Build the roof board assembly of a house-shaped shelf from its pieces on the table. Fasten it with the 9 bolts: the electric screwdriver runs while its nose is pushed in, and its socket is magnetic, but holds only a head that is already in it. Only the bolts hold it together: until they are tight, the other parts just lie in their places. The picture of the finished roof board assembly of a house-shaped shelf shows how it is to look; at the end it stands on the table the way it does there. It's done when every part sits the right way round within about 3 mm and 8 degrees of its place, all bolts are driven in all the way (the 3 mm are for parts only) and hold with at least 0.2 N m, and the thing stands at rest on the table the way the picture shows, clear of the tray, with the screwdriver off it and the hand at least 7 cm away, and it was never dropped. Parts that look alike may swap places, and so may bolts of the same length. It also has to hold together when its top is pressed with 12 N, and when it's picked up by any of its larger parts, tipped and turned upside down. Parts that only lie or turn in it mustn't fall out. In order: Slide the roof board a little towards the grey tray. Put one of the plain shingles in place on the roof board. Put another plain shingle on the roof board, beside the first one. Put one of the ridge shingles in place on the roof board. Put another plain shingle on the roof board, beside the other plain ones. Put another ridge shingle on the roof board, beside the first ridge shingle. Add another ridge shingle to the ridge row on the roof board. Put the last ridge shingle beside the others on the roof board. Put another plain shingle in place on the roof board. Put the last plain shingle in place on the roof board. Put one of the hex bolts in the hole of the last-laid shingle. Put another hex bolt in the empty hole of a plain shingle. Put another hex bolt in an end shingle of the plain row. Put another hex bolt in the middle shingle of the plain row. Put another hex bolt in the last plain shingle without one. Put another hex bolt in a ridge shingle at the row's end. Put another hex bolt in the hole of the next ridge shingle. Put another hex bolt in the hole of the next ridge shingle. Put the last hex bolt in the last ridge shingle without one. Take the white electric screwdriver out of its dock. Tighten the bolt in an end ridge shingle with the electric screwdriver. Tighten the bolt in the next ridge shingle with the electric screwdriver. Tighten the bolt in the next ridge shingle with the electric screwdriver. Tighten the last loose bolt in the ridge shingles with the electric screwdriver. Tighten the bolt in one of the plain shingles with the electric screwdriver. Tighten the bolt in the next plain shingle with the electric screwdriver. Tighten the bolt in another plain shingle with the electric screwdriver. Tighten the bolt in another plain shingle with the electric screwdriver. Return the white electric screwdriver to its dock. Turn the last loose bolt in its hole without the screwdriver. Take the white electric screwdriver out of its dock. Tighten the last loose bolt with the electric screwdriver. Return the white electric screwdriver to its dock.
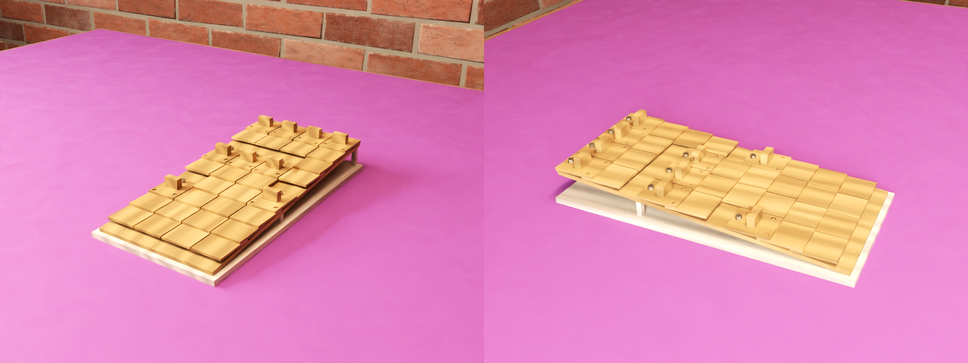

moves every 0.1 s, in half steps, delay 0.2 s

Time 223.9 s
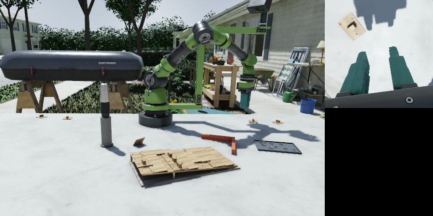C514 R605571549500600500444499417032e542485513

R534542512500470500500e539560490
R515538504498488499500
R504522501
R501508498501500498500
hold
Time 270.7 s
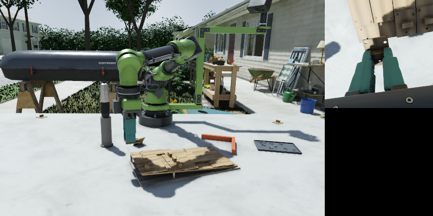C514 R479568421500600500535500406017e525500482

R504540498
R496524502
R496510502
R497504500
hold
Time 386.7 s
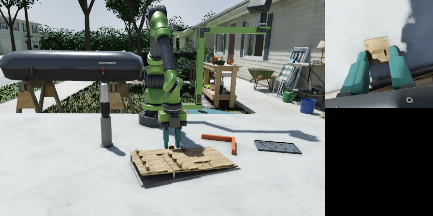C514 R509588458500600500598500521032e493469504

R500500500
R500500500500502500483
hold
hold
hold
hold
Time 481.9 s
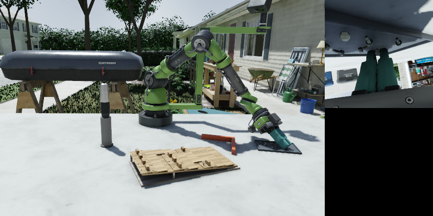C514 R616586461547560435581500559006e539493499

R498446499
R493424496502502501500
R468424489509518505500
R437436482518536510500
R411456479525546513500
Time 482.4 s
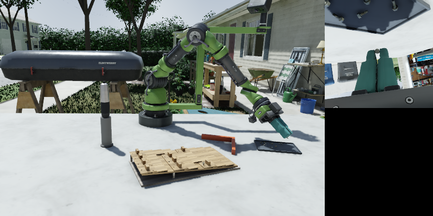C514 R615574460545562435582500557006e534486501

R399476482530552514500
R393490482532554511500
R391494481535556508500e456486485
R391496478536556503500
R392494477534556499500
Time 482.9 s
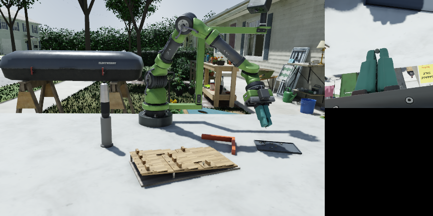C514 R590565456509581441599500515006e523475505

R394496478534556497500
R394498478533554494500
R394502475532554490500
R395504474530554488500e440498482
R398508476528552484500
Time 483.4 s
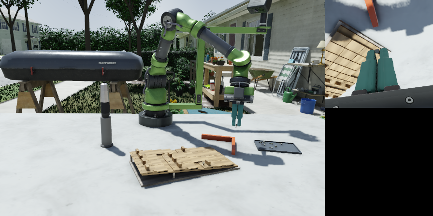C514 R561564450490595471594499465006e509472501

R401510479525552482500
R402512484524550481500
R402514487521550478500
R402516487519548477500e430504500
R406516485516546477500
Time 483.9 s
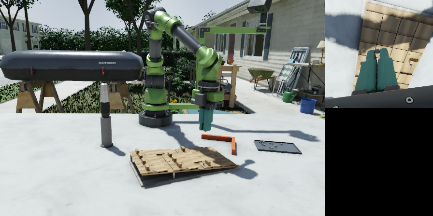C514 R534566444499600499566500425006e493472498

R425524488511538480500
R445536491507528485500
R470544496504514493500
R488546498501504498500
R498532499
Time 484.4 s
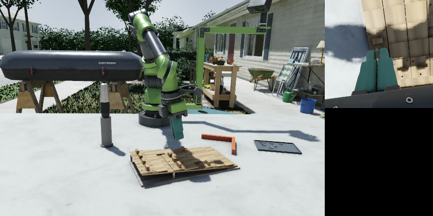C514 R514573441519598507536500407006e477474497

R500516500500500500500
R501506498
R500506500
hold
hold
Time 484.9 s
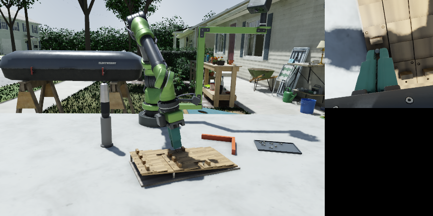C514 R513579441519598507535500406006e476477494

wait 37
R500502500
R501508498
R501512498
R500512500
R500510500
R498508499
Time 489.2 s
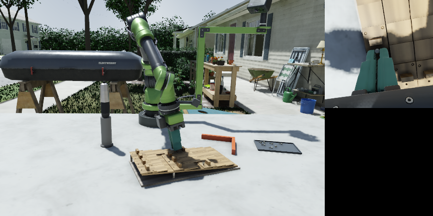C514 R513581441519598507535500406006e476478493

R498506499
hold
R497506500
hold
hold
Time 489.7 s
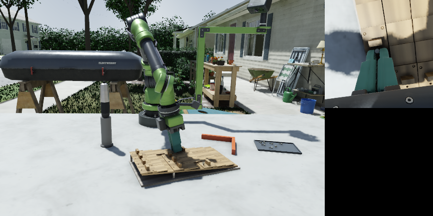C514 R513583441519598507535500406006e476479492

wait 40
R497504500
R497500500
R497498500
R500496500
R500498500
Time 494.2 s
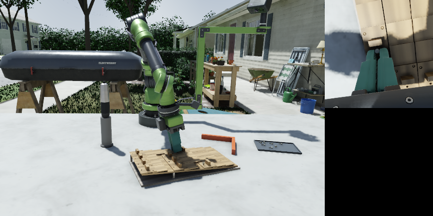C514 R513583441520598507535500406006e476479492

R498502499
R497504500
R500504500
R500502500
R499500502
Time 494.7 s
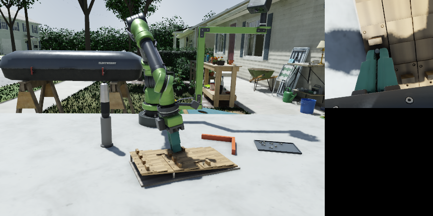C514 R513583441519598507535500406006e476479492

R497500500
hold
R497500497
hold
R498500499
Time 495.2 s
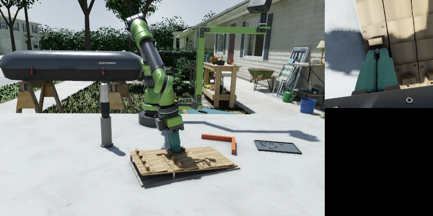C514 R513583441519598507535500406006e476479492

hold
hold
R498502499e493504499
hold
hold
hold
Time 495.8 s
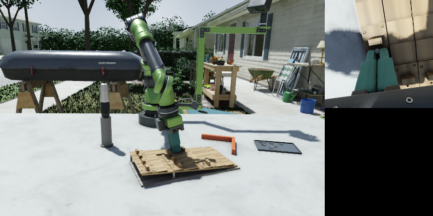C514 R513583441519598507535500406006e475479492

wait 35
R498502499
R497504500500500500506
R497502500
hold
R496502502
hold
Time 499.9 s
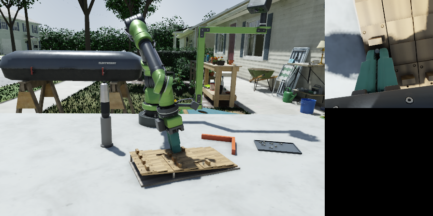C514 R513583440520598507535500406007e475479492

hold
R497502500
hold
hold
hold
hold
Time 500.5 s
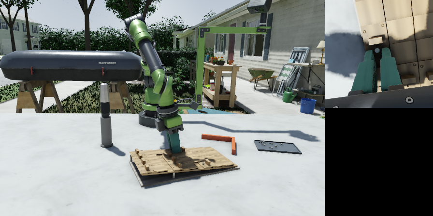C514 R512583441520598507535500406012e475479492

hold
hold
hold
hold
hold
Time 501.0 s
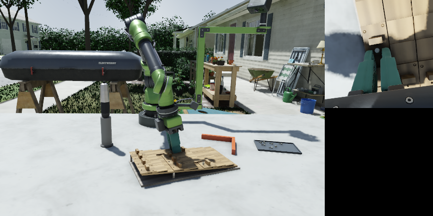C514 R512583441520598507535500406012e475479492

hold
hold
hold
hold
hold
hold
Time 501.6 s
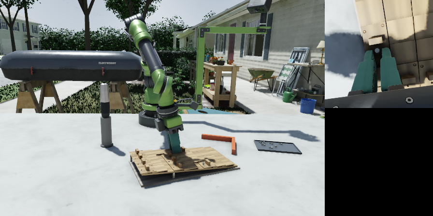C514 R512583441520598507535500406012e475479492

hold
hold
hold
hold
hold
hold
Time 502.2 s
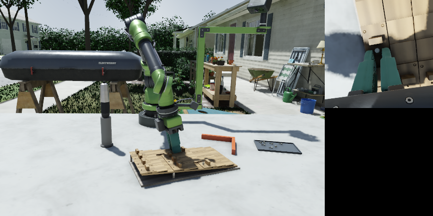C514 R512583441520598507535500406012e475479492

hold
hold
hold
hold
hold
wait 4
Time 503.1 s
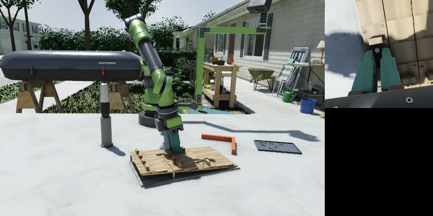C514 R512583441520598507535500406012e475479492

hold
hold
hold
hold
hold
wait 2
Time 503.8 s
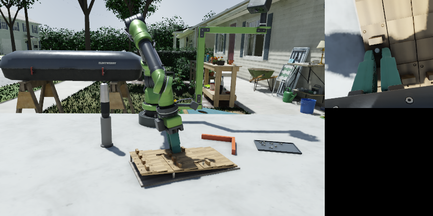C514 R512583441520598507535500406012e475479492

hold
hold
hold
hold
hold
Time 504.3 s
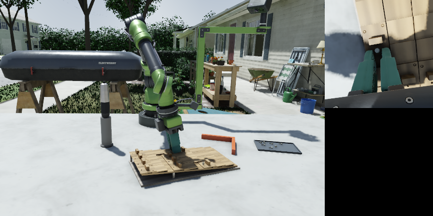C514 R512583441520598507535500406012e475479492

hold
hold
hold
hold
hold
hold
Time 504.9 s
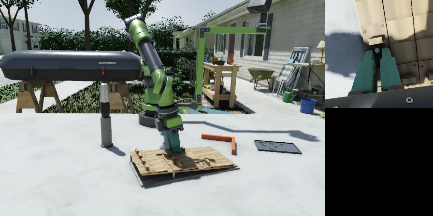C514 R512583441520598507535500406012e475479492

hold
hold
hold
hold
hold
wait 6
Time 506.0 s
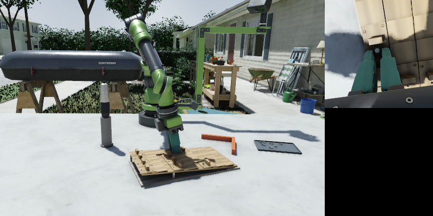C514 R512583441520598507535500406012e475479492

hold
hold
hold
hold
hold
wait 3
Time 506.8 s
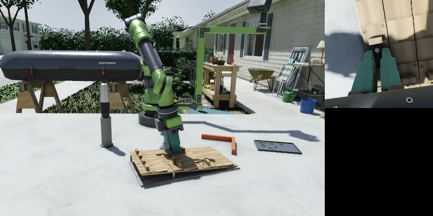C514 R512583441520598507535500406012e475479492

hold
R498490499
R500474500500500500503
R503454505499494502503
R507442513498484506503
R512452530495468509503
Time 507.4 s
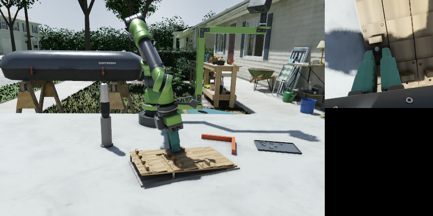C514 R512581440520598507535500406012e475478493

R519476546493452512503
R520490555490442515496
R520490558487440515500
R520492558486440514500
R521494556486440511500e519474549
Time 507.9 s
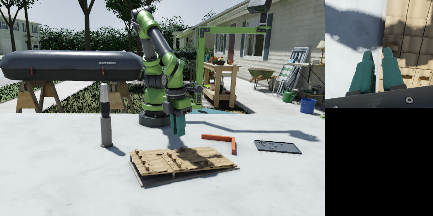C514 R516571450508599506565499424016e480470503

R523494557485442509500
R524494559484442507500
R529494557482440506500
R531494554482440503500
R535496549482442500500
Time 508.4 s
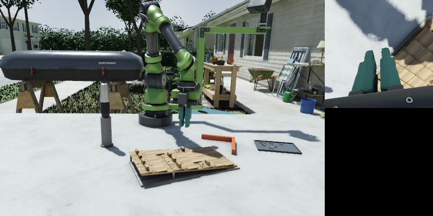C514 R522569465498600492595499470011e487462518

R539498544482442500500
R544498538481440498500
R547498531484440495500
R554498526484440492500
R558498524485440490500
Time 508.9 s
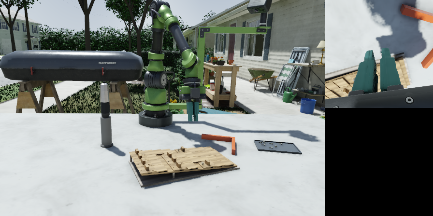C514 R532568478507596474597500526011e497458539

R560500518486442489500
R561502511487444487500
R559504507489448488500
R556504501490454490500
R554502497492458488500
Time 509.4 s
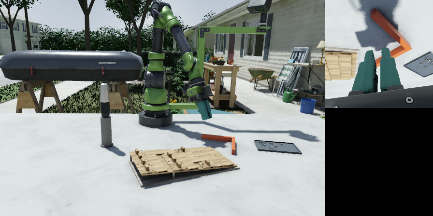C514 R547568484531591471569500572011e496458542

R561502495493454487500
R573500487493448484500
R584500483495442481500e471536371
R590502478496440479500
R594506473498440480500
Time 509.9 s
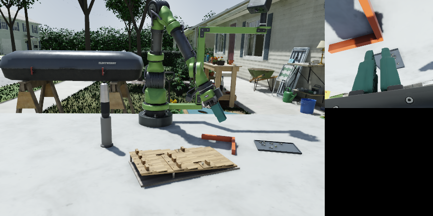C514 R563569483551584483532500595011e494461523

R594510471501438480500
R591512468502438481500
R588512468504440480500
R584512470505444481500
R581510473507448485500
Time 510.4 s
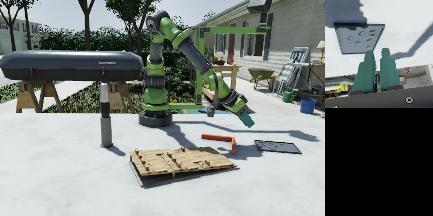C514 R588571476567573517476499597011e497478491

R574516475507452488500
R555534480506464489500
R534548487504478493500
R515544494503490497500
R504534498
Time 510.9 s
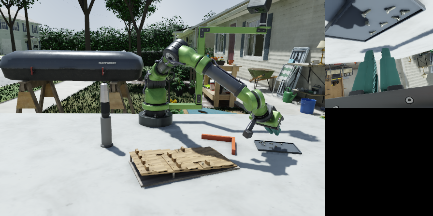C514 R608576469560562552435500576011e514506475

hold
R500504500
hold
hold
hold
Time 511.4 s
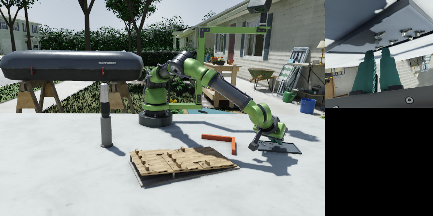C514 R610583468558560555431500573011e518513473

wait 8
R500502500
R498508499
R497512500
R497512500
R500508500
R500508500
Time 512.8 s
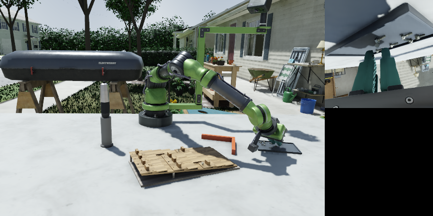C514 R610585468558560555431500573011e518514473

hold
R500502500
R500500500500500500495
hold
hold
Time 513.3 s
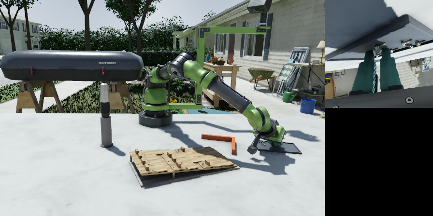C514 R610586468558560555431500573011e518515472

hold
hold
R500500500500500500497
hold
hold
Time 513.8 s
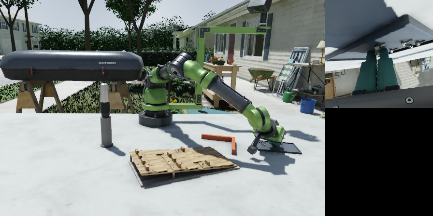C514 R610586468558560555431500573006e518515472

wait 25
R500498500
R500486500
R499466502
R497440500
R491424498499506502500
R473428486495526506500
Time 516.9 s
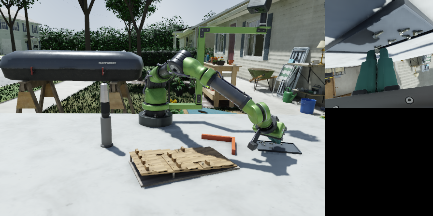C514 R610581468558560555431500573006e517513473

R454446471491546514500e444394540
R447468464492556516500
R445484466492560516500
R444494467493560518500
R444494464496560520500
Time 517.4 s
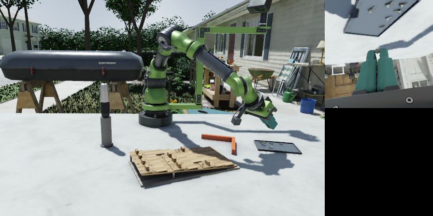C514 R600567462567569529461500592006e506490481

R442494463499560520500
R441494465499558520500
R440496466502558520500
R440494466505560519500
R440494466508560519500
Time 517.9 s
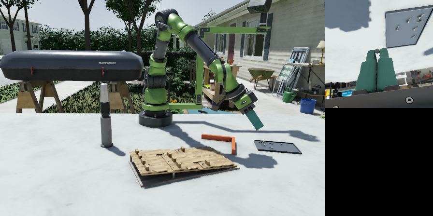C514 R584565453558581490516500599006e504473498

R441494465509560518500
R441496465510562516500
R439496464513562516500
R439498464514562514500
R439502464515562513500
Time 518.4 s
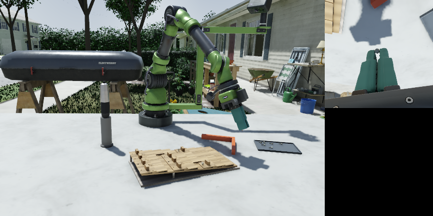C514 R567564443533590471567500574006e512467512

R439500464517560511500
R438500462518560510500
R438502459518560507500
R439506461519560502500
R438506462520560501500e519532461
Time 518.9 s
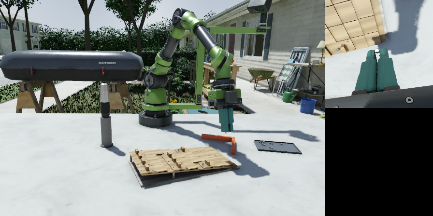C514 R551564433507597475597500526006e520471512

R437506464518560500500
R438508468517560498500
R439508471518560494500
R440506469519560492500
R440506466518560491500
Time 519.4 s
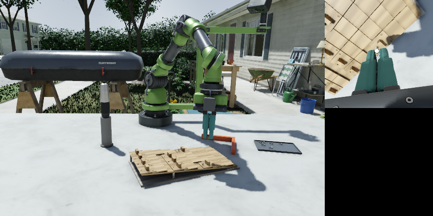C514 R534565424497600492595500470006e524479501

R438508465514560489500
R438508465513560487500
R440508466511558486500
R440510469510556485500
R448518475509548486500
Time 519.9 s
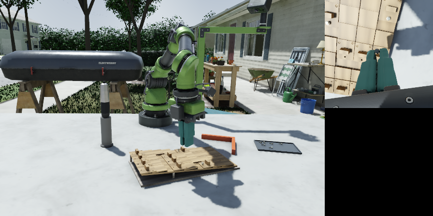C514 R517567415508600506564500423006e518488487

R460528480505536491500
R479538491502520494500
R494540498
R502530501
R500516500
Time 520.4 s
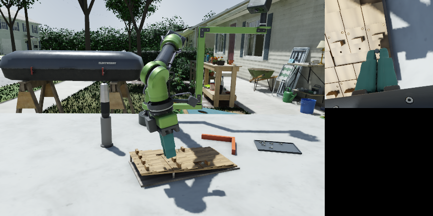C514 R507574410520598508535500406006e509495479

R498508499
R498506499
hold
hold
hold
